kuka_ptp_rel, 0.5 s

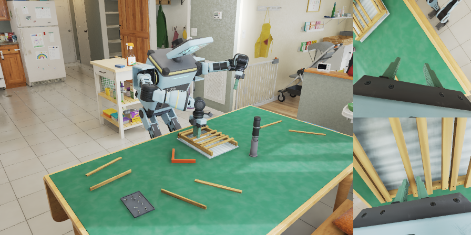R joints 120 34 -102 86 -92 82 146, 574 -209 55, 0 -8 -100, 100 -6 1, 22. L joints 121 72 -71 116 -70 91 -94, 441 304 241, 6 -33 -94, -63 72 -29, 60. Torso joints 359. Base. Camera 1703 -1288 804, -72 59 -37, 63 77 0

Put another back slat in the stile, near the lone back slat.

R: PTP_REL {A1 0.47, A2 0.17, A3 0.21, A4 0.48, A5 0.29, A6 0.51, A7 0.22}
R: GRIP(22.6)
